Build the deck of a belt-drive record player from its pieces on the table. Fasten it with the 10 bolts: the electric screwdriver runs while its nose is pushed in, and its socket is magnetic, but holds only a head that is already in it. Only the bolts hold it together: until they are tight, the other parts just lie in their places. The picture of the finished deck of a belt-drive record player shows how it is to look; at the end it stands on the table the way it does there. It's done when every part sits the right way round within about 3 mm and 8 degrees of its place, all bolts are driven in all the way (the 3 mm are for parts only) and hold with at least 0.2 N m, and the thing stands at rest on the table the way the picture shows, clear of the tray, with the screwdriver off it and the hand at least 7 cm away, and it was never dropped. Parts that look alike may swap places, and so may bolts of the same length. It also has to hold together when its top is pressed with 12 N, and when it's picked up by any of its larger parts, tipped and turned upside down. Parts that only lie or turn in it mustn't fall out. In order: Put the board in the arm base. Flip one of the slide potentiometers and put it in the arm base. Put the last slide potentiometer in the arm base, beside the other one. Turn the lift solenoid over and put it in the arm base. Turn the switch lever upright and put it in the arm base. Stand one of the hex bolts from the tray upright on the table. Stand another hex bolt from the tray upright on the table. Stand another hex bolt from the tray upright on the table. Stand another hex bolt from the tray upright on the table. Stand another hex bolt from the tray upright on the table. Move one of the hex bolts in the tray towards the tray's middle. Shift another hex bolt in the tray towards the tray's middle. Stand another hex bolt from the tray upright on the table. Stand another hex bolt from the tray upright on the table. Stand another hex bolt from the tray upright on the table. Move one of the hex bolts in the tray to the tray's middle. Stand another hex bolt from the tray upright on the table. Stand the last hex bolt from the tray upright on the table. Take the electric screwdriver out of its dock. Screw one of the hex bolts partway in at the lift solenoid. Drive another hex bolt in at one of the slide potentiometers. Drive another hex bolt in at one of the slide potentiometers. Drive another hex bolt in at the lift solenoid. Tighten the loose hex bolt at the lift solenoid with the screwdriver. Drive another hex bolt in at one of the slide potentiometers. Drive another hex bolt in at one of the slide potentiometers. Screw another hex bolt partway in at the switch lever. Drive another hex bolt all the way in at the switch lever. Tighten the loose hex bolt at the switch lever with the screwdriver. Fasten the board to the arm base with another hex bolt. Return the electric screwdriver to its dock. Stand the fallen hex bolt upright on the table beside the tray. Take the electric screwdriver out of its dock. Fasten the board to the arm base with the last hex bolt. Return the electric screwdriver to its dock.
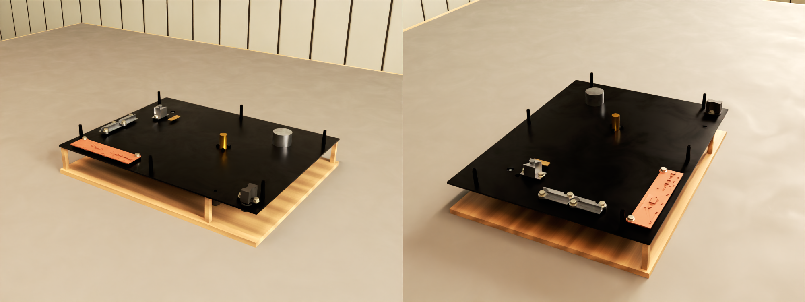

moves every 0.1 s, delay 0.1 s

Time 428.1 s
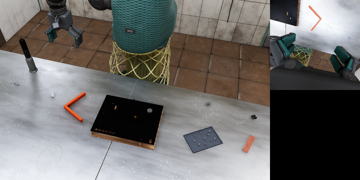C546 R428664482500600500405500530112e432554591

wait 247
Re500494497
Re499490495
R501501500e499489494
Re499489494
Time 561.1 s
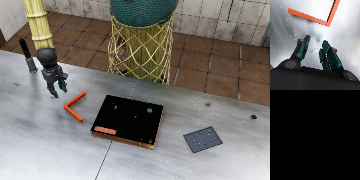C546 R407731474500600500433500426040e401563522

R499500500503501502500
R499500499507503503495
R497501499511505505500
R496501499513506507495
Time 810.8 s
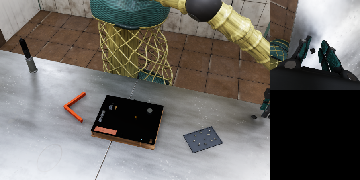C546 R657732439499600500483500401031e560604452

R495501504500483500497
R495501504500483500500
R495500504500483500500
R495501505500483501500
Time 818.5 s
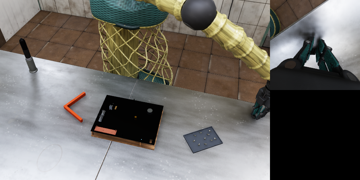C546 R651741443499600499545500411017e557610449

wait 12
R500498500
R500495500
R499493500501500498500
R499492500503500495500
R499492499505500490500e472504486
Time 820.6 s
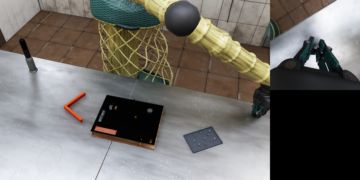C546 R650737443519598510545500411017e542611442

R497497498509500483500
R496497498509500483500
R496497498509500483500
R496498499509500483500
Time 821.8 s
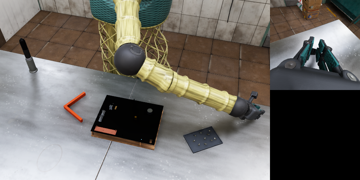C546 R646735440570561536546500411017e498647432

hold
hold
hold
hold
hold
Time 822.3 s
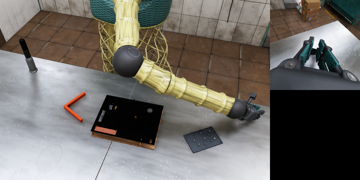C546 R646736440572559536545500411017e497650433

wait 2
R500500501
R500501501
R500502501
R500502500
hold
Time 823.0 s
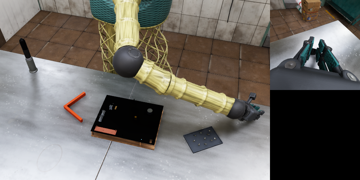C546 R646736441572559536545500411017e497650433

R500501501
R500501501
R500502501
R500502501
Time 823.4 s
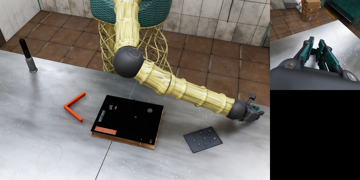C546 R646737440572559536545500411017e497651433

R500499501
hold
hold
hold
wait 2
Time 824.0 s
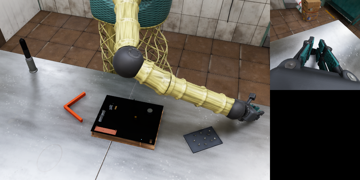C546 R646737441572559536545500411017e497650433

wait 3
R500500501500500500515
R500500501500500500509
hold
hold
R500499500
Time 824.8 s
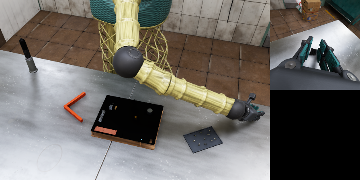C546 R646737441572559537545500411027e497651433

R500496500
R500492500499500500513
R496487500
R491483499
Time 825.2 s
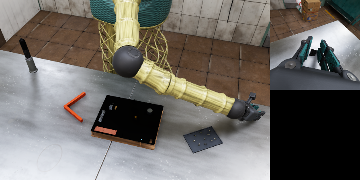C546 R646736440572559536545500411027e497649433

R489483498
R490487500
R494492500
hold
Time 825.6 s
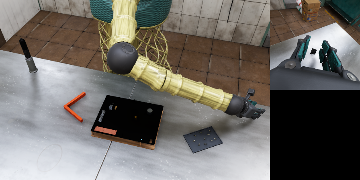C546 R642729440572559536545500411040e491645432

hold
hold
hold
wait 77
R501499501500499502500
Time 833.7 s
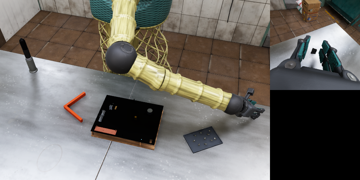C546 R641729440572559536545500411040e491645432

R503497501498499506497
R505496501496498510500
R506497501495497514500
R506499501494497516500
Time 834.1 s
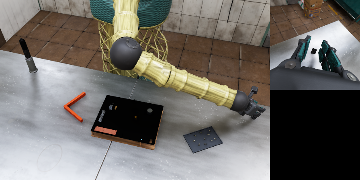C546 R643728440565567536547502412037e495640432

R507499501493498518496
R507500501493498518500e540470504
R508500501493498518497
R507502500493498519500
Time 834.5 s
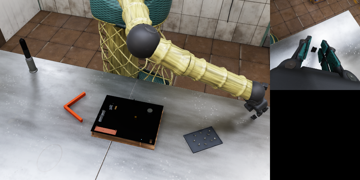C546 R645728440545584531549506413029e510627432

R507502501493498519500
R507503501493498518500
R507502501493498518497e545486514
R506502501493498519500
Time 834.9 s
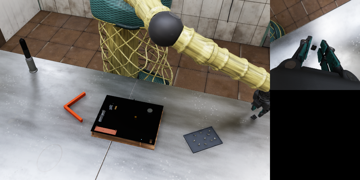C546 R648729440521595524549511414027e528618436

R506503501493498519500
R507503502493499518500
R507504502493499517500
R506504502494499515500
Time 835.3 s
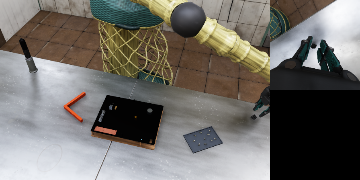C546 R651730441495599515548515413027e548614444

R504503502496500511500
R502504501497500508500
R502503501497500506500
R502502502
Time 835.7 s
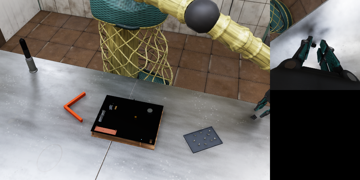C546 R652732441480598509546518413027e560614450

hold
R499500501500500501500
R500500500
hold
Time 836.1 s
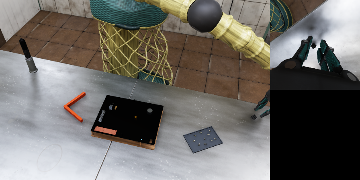C546 R652732441478597508545518412027e563614452

hold
hold
hold
hold
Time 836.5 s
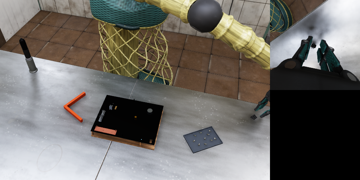C546 R653733441478597508545518412027e564614452

hold
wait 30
R498503500
R495508500500501500500e495506496
R493512500500502500500
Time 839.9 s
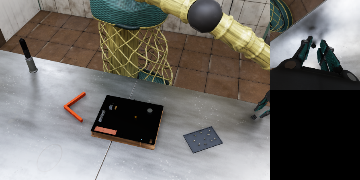C546 R652734441478597508545518412027e563615452

R494512500
R496510501
R497507501
R498504501
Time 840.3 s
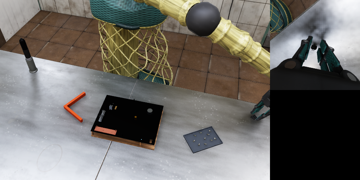C546 R650738441478597509543518412027e562617450

R499503501
hold
R501501500
R501500500500500500473
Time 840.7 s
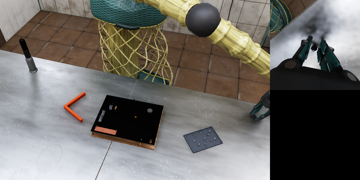C546 R649740441478597509543518412027e562618450

hold
hold
hold
hold
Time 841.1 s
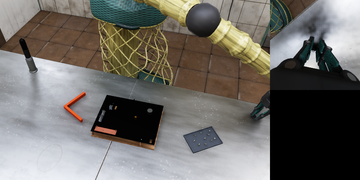C546 R650740441478597509543518412017e562618450

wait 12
R500498501
R500496500
R500493500500500499500
R499492500501500496500
R498492500502501492500
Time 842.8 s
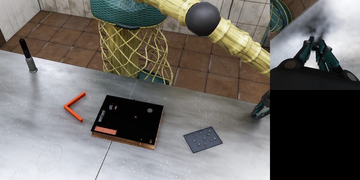C546 R650738441479597509544518412017e562617450

R496494500502501488500
R496495500503501484500
R496495500504501483500e457501480
R496497499504501483500
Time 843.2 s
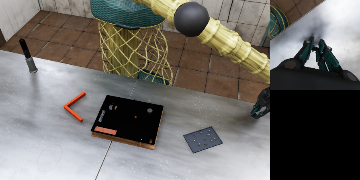C546 R648736441498599512545512412017e551614445

R496499499504501482500
R497499499504502482500
R496500499504502483500
R497500499503502485500
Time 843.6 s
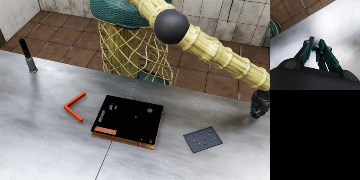C546 R647735440523596517546505411017e533616438

R498501500502502488500
R498502500502501491500
R498503500501501493500
R499503501501501496500
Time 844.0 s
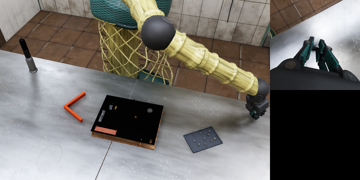C546 R646736440538590519544501410017e522620435

hold
R500500500500500499500
hold
hold
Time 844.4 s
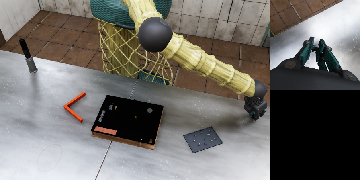C546 R646736440541589520544500410017e520622434

hold
hold
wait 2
R500500500
R500502501
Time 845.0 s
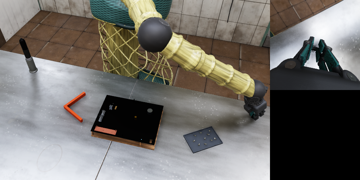C546 R646736440541589520544500410017e519622434

R500502501
R500502501
R501501500
R501501500
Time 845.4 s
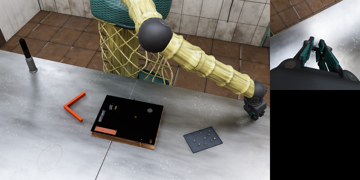C546 R646737440541589520544500410017e520622434

R500501500
R500499501
hold
hold
R500500500
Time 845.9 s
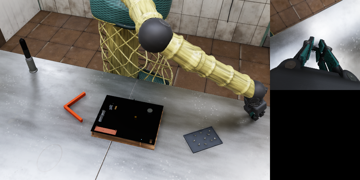C546 R646737440541589520544500410017e520622434

hold
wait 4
R500500501500500500515
R500500501500500500510
hold
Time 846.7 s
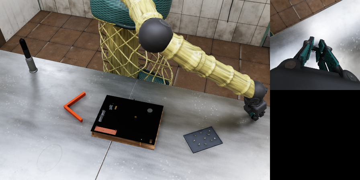C546 R646737440541589520544500410022e520622434

hold
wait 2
R500499501
R500496501
R499492500500500500512
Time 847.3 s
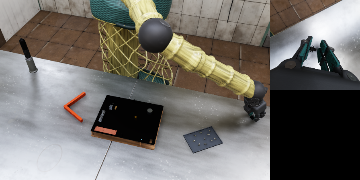C546 R646738440541589520544500410028e520622434

R501488501
R503484504
R505484505
R504487505
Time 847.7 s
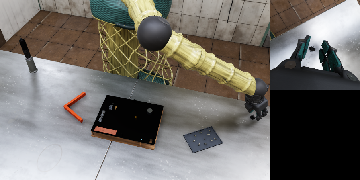C546 R646733440541589520544500410040e519620434

R503492504
R501497502
hold
hold
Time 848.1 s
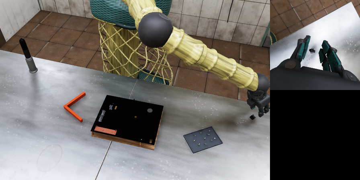C546 R647729442541589520544500410040e520617434

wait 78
R500499501500499501500
R500499501500496501500
R500500501499492501503
R499501501498488502500
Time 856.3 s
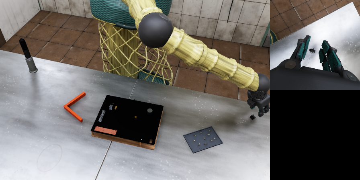C546 R647729442540589521546500411040e520618434

R498500501498485503497
R498500501498483503500e505510500
R498500502498482502500
R498500501498482502500
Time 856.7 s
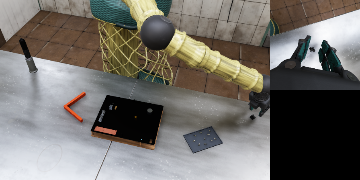C546 R647730442532591526564500423036e522621435

R499500501498482503500
R499500502497483503500
R499500502497483502496
R498500501497482501500
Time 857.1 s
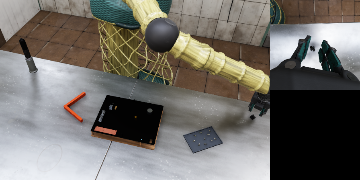C546 R646730442521593530582500442037e526623435

R498500501497482502500
R499500501496482502500e510503503
R499500501496482501500
R498500501497482501500
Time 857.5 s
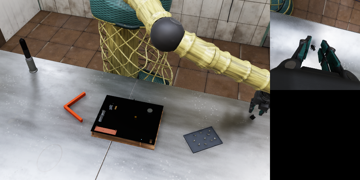C546 R645730443511595530594500466033e531623436

R498499501497483501497
R498500502496483501500
R498500501496482501500
R498500501496482500500
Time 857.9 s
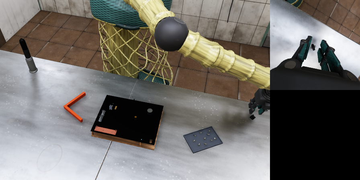C546 R644730443502596527600500492030e534623438

R499501501496482500500
R499500501497482500500e505501501
R499500501497483500500
R498501500497484499500
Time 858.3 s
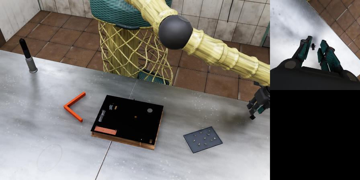C546 R643730443495598522598500519030e537623439

R498502501497484499500
R500499501497487499500
R500499501498490499500
R499499501498493499500
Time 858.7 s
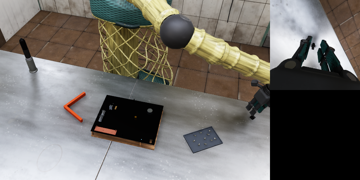C546 R643731443493598516591500540030e539622439

R499499500499496500500
R500499500500498500500
R500500501500499500500
R500500501
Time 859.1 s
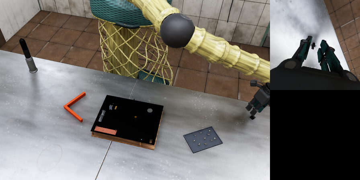C546 R642731443492599514588500547030e539621439

hold
hold
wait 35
R500502501
R500507501500502500500
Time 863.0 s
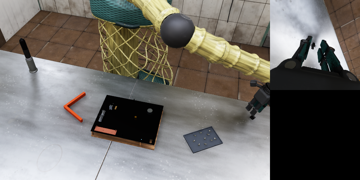C546 R642731443492599514588500547030e539621439

R500511501
R500512501
R500510500
R500508500
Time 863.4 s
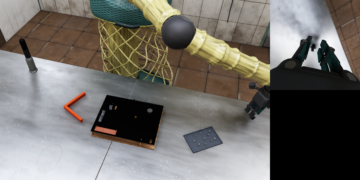C546 R642736443492599514589500546030e540623439

R499506500
R499505500
hold
R500501500500501500500
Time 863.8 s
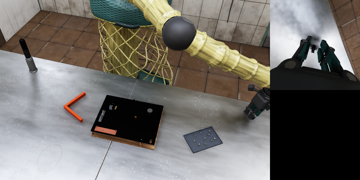C546 R642738443492599514589500546030e541624439

R500500500500501500470
hold
hold
hold
